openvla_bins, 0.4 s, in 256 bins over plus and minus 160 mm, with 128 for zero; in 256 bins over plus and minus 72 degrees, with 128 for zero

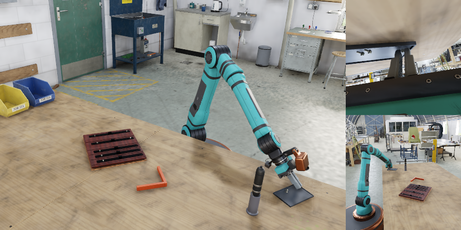R 556 312 1365, 55 83 -8, 59 -33 74, 6. Base. Camera 858, 5 -90 -43

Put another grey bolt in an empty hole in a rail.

129 124 126 131 129 132 16 128 128 128
